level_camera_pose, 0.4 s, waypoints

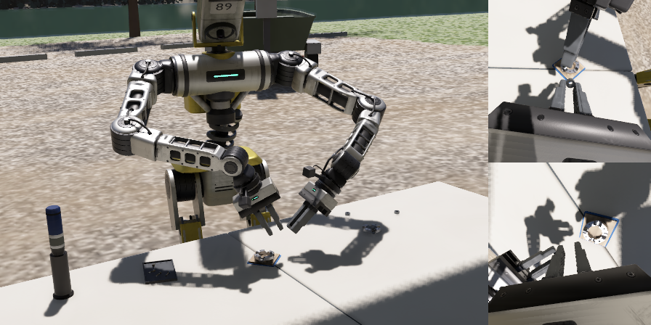R 60 586 1440, 46 89 8, -89 46 -3, 20. L 113 595 1467, -67 72 -21, -30 0 95, 15. Base. Camera 1435, -1 27 96, 100 3 0
R515647610546589508411546497020 L528649617433572479470500595015 B500500500

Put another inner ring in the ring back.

R516643612566572520431569479023 L526650616433571479470500595008
